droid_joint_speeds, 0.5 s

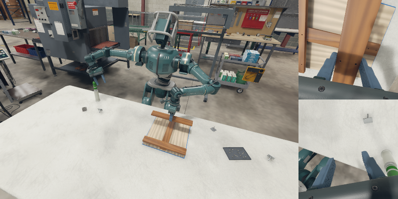R joints 41 89 -35 102 110 -92 -9, 370 -421 1003, 0 35 -94, 40 -86 -32, 56. L joints 72 49 -77 103 79 -92 -37, 457 221 905, -1 -2 -100, -100 0 1, 46. Torso joints 393. Base. Camera 1265 316 1595, -78 -26 -56, -34 94 4

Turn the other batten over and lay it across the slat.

[-0.08, 0.38, 0.00, -0.01, -0.32, -0.01, -0.47, 0.49, 0.02, 0.00, -0.01, 0.00, 0.00, -0.02, -0.01, 0.67, -0.006, 0.000, 0.000, 0.000]
